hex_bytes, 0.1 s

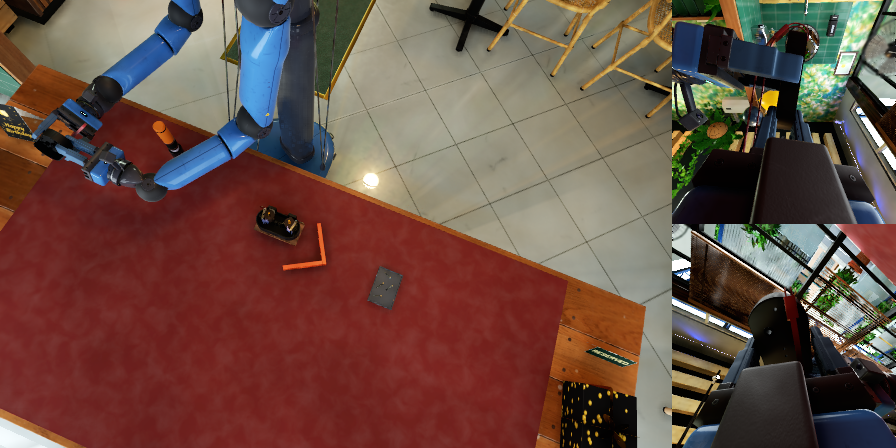R -665 916 493, -34 -19 -92, 65 67 -37, 73. L -611 884 476, -90 -22 39, -35 -19 -92, 23. Base. Camera 1154, 7 95 31, 100 -7 0

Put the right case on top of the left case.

7F97F97F9800800800AE1800800800800800800FFF800800800
